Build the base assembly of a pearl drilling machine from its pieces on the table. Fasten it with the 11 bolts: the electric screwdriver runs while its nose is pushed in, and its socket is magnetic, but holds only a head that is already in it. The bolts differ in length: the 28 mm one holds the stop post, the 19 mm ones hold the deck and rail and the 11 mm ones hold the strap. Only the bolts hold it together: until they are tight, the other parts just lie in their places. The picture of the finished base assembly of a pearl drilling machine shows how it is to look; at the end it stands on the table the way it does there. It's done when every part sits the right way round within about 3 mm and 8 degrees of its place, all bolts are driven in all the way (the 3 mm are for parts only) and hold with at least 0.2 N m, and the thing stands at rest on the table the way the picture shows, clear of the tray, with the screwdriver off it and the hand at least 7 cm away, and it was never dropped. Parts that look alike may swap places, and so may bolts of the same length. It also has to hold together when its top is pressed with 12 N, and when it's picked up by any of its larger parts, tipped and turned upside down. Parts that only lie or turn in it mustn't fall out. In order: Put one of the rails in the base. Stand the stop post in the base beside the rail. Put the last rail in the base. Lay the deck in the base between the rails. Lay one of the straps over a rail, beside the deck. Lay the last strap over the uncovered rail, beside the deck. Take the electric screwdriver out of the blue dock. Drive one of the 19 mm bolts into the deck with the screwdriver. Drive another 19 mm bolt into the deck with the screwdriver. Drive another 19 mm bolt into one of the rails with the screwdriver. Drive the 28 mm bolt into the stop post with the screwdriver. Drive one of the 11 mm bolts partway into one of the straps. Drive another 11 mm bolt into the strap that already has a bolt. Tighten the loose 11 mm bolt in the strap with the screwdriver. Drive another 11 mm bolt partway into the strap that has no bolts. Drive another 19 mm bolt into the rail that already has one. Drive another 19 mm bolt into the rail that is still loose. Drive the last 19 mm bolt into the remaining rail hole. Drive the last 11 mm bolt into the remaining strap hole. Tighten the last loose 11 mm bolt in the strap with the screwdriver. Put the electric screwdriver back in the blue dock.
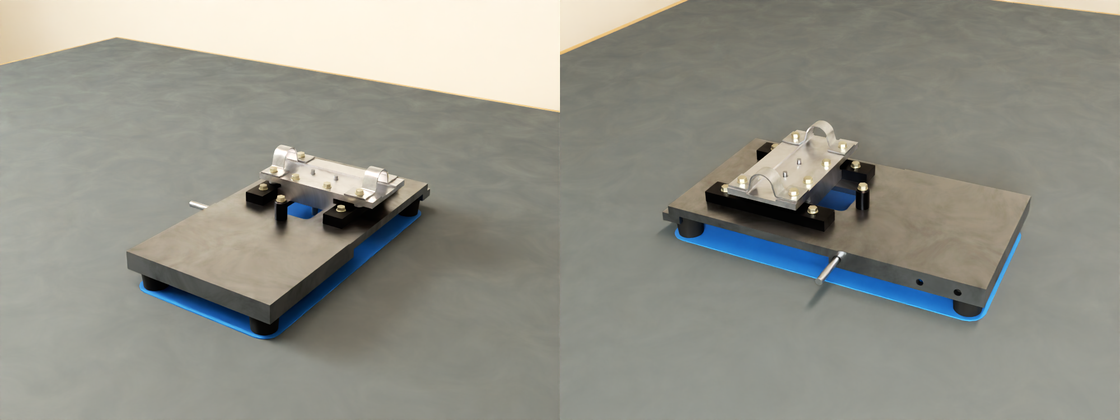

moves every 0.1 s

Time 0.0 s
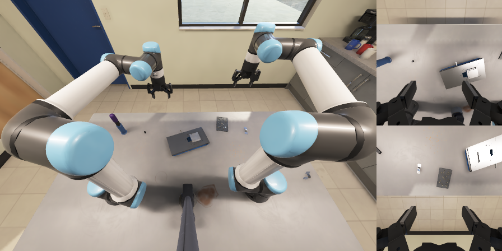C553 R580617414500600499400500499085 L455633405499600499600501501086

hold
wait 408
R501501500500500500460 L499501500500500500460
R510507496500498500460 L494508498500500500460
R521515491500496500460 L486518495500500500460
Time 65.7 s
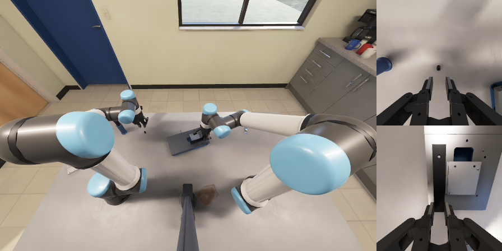C553 R526694368501600500466501594020 L411690392500600499600500501026

R497513500
R498509501
R499505502
R499502501
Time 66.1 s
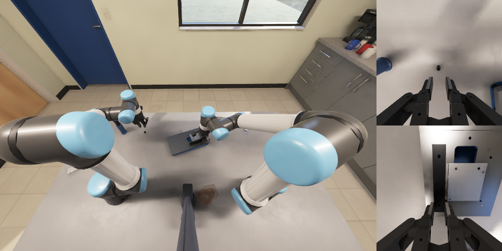C553 R525698368501600501466500594020 L411690392500600499600500501026

R500502501
R500502500
R500502500
R500502500
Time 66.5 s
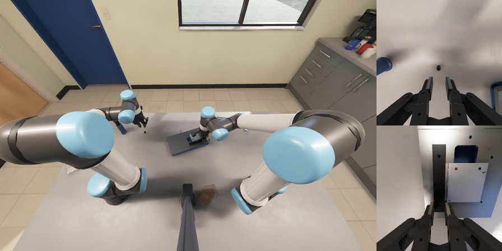C553 R525699369501600501466500594020 L411690392500600499600500501026

hold
hold
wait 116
L500501500
L499510499
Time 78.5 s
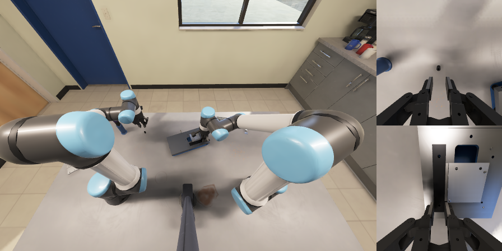C553 R525700369501600501466500594020 L411690392500600499600500501026

L499523499
L499530499
L499531499
L499525500
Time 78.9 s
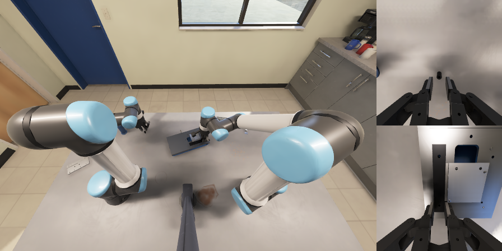C553 R525700369501600501466500594020 L410703392500600498600500501026

L500517500
L500509500
hold
hold
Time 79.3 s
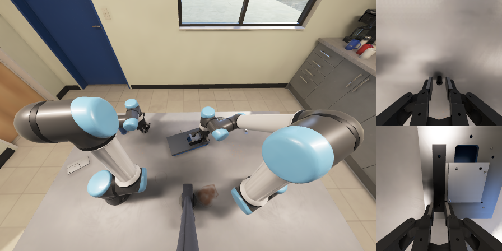C553 R525700369501600501466500594020 L410707392500600499600500501026

hold
hold
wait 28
L500500500500500500482
hold
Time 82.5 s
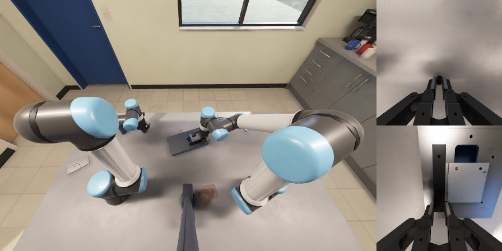C553 R525700369501600501466500594020 L410707392500600499600500501011

hold
hold
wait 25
L501496500498497498500
L502485500494489494500
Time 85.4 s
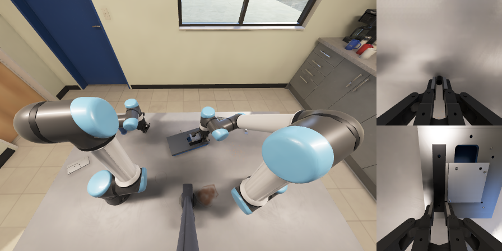C553 R525700369501600501466500594020 L410706392501600498600499503012

L505477500489481490500
L513474502484475487500
L522475504481473486500
L529477506479473487500
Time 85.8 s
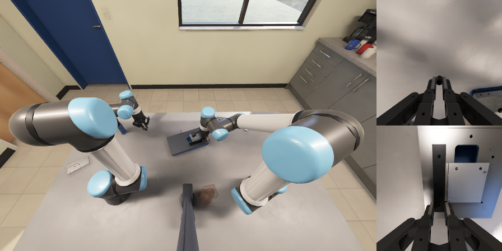C553 R525700369501600501466500594020 L416695392521596481591488539012

R500500500500500500514 L533480507477474488500
R500500500500500500509 L536481508475474490500
R500496500501499502500 L536481508473475491500
R499486500505496506500 L536481507471477492500
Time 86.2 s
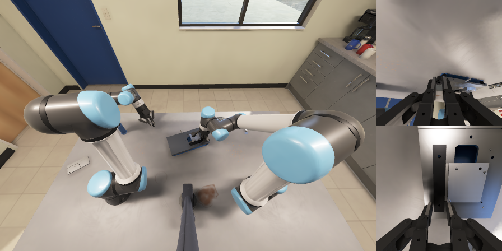C553 R525699369500600501466499594029 L431686395544581462568498574012

R498474501510494510500 L534481507471479493500
R497463503514491515500 L534480508469479494500
R493458508517489518497 L535481509467481495500
R487459516519489518500 L535481509466484496500
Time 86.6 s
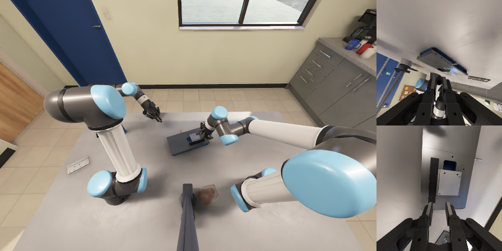C553 R523684370478595520457472586026 L446678399563557447543531585012

R481462523521489518500 L534481508465486497500
R478463527522489518500 L534481508465488498500
R477462529523489517500 L535481508464490499500
R477462529523490517500 L535481509463493499500
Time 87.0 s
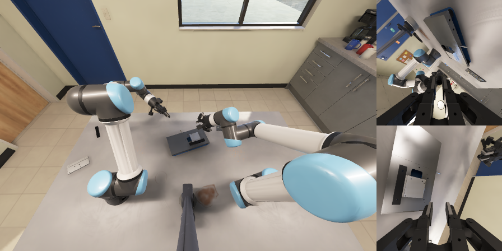C553 R514667381450576542456436563026 L461669402574526438529570565012

R478462528524492517500 L534481509462495499500
R478464527524493516500 L533481508462497499500
R480469524522494514500 L533481508463500499500
R485477518517496511500 L533481509463502499500
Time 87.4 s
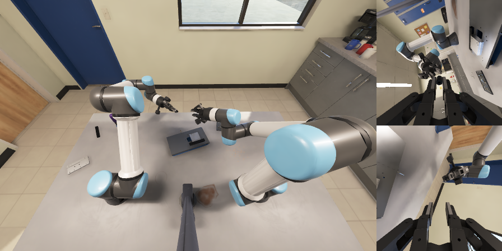C553 R505651393431546557468411533026 L476660406577493436526595520012

R491485512511497508500 L530483509465503498500
R496493506506498504500 L524487508473504498500
L516492505481503498500
R499501501 L508496502490501499500
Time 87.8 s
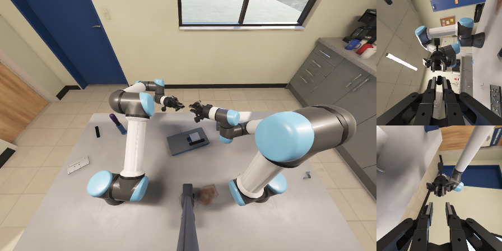C553 R503647396427535559473406522026 L487653409573468440526595480012

R499501501500500501500
hold
hold
R500500500
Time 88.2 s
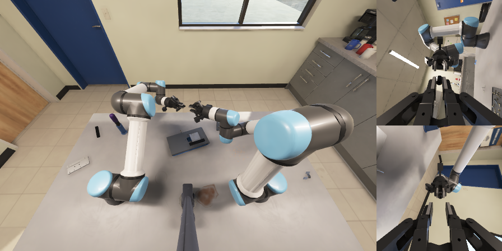C553 R503647396427535559473406522026 L487653409573465441526594478012

hold
hold
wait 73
R494503505500500501500
R487506513501499502500
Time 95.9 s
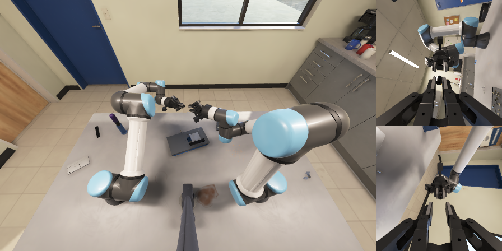C553 R501648398427534559474406522026 L487653409573466441526594478012

R483507517502499502500
R482507517501499502500
R484506514
R489505510501500501500
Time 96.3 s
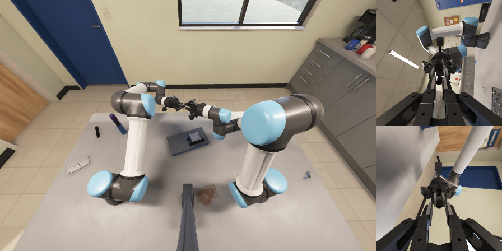C553 R494651405425532558476405521026 L487653409573466441526594478012

R494503505
R498501501
hold
R500500500500500500482
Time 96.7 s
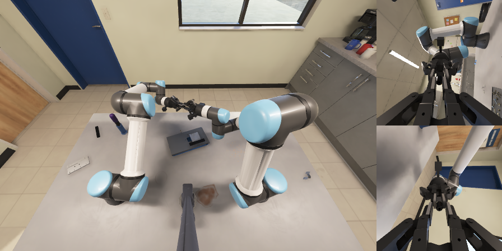C553 R493651405425531559476405520024 L487653409573465441526594478012

hold
hold
hold
hold
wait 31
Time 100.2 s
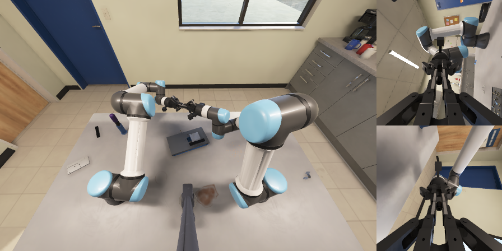C553 R493651405425531559476405520012 L487653409573466441526594478012

L500500500500500500515
hold
hold
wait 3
L500500501
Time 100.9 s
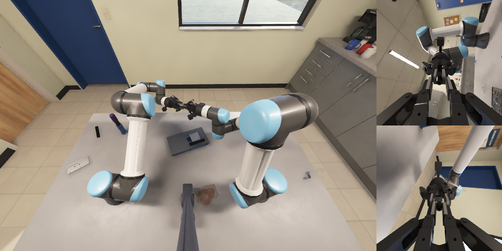C553 R493651405425531559476405520012 L487653409573466441526594478027

L492505506505501506500
L482510513512501514500
L473511515518500521500
L468512513521500526500
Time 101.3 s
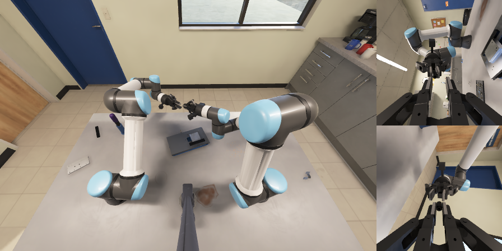C553 R493651405425531559476405520012 L480657413576489436509599493027

L463509506523499528500
R500500500499500500500 L459506497524499529500
R500507494493502497500 L459504490524499529500
R499516486485504493500 L457503486524499530500
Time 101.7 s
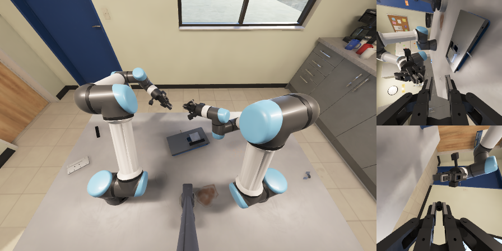C553 R493652404426534558475406524012 L463661413571539441469592525027

R500524480478506489500 L456502485524500530500
R500529475473508487500 L455502485524500529500
R500531472472510485500 L455501485524500529500
R500530471472511484500 L454501485524501530500
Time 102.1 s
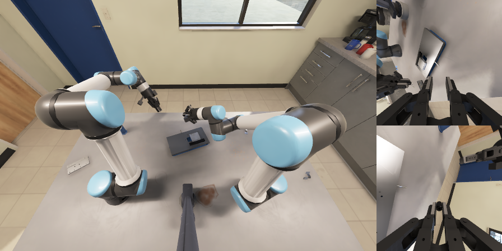C553 R492665394441566547466427559012 L443662407546581463437559551027

R501529472474512483500 L455501486523501530500
R501529471475513482500 L456501487523500529500
R501529471476514482500 L464501489519500524500
R501529471477515481500 L472500491514501518500
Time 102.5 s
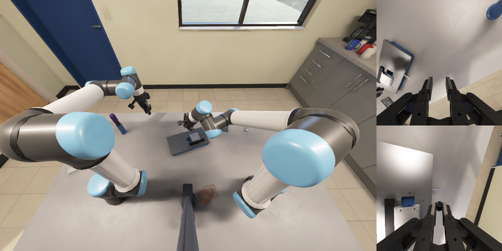C553 R492678382468591525466464587012 L425663402510599492423513562027

R502529472479515481500 L484500494508501511500
R502528475481514481500
R501525481486511485500
R501520490493506492500
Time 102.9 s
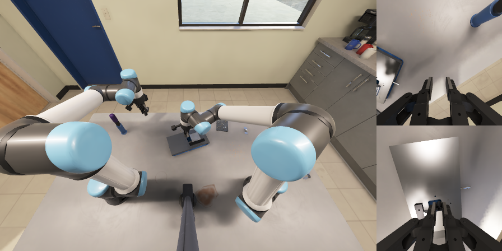C553 R493690371497600503481497598012 L420663400501600499422501563027

R500513496497502497500
R500505499498501499500
hold
R500500500
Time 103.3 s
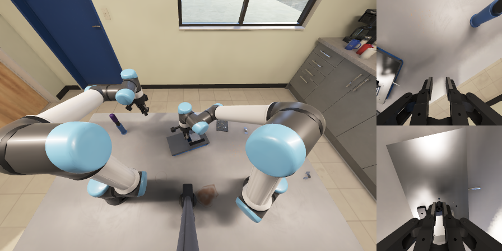C553 R493693370500600500483500599012 L421663400500600499423501563027

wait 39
R500501500
R500506500500500501500
R501511500
R501511500500500501500
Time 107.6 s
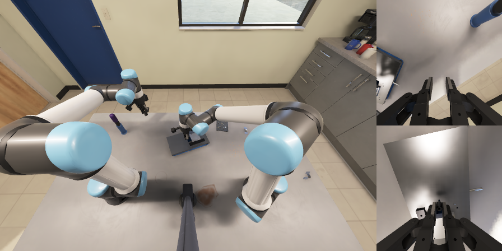C553 R493696370500600499483500599012 L421663400500600499423501563027

R500507500
R500504499
R500502499
R500502500
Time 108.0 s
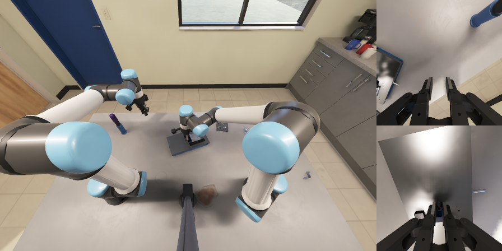C553 R493698370499600500483500599012 L421663400500600499423501563027

hold
R500502500
hold
hold
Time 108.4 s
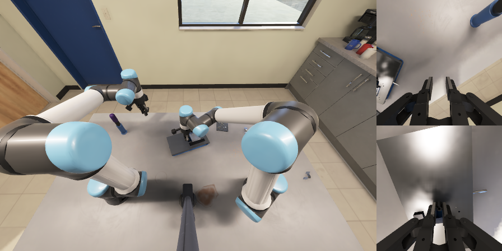C553 R493699370499600500483500599012 L421663400500600499423501563027

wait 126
R500500500500500500514 L497499501500501500508
R500500500500500500510 L486496507500507500500
R500498500 L474493514500513500500
R500490500 L464492518500518500500
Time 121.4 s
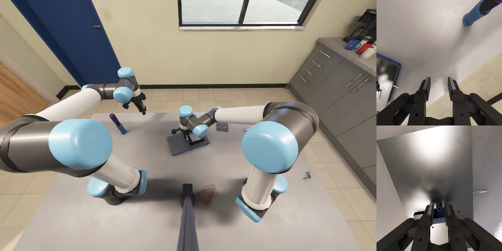C553 R493699370499600500483500599022 L415661403500600499429501571035

R500481500 L457492519500521500500
R500474500 L454493516500522500500
R500471500 L453495512500523501500
R500475500 L451498510500523501500
